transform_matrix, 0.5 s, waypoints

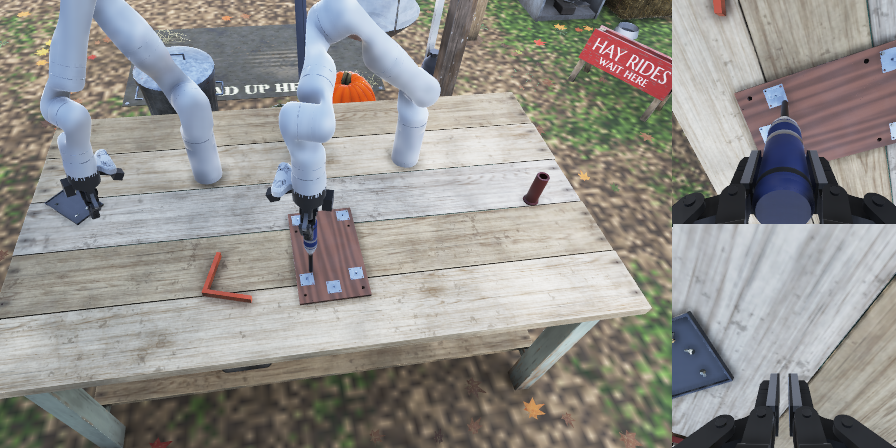R 257 -620 853, 8 -14 -99, 88 48 0, 7. L 490 -44 981, 1 0 -100, -96 29 -1, 34. Camera 1171 -114 1844, -61 12 -78, 15 99 3
right matrix: -0.474 0.877 0.079 0.257 0.865 0.481 -0.145 -0.620 -0.165 -0.001 -0.986 0.853; gripper: 0.007
left matrix: -0.292 -0.956 0.012 0.490 -0.956 0.292 0.005 -0.044 -0.008 -0.010 -1.000 0.981; gripper: 0.034

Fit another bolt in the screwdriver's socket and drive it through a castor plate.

right matrix: -0.453 0.879 0.145 0.199 0.837 0.476 -0.269 -0.706 -0.305 -0.001 -0.952 0.825; gripper: 0.008
left matrix: -0.292 -0.956 0.012 0.490 -0.956 0.292 0.006 -0.044 -0.009 -0.010 -1.000 0.982; gripper: 0.000
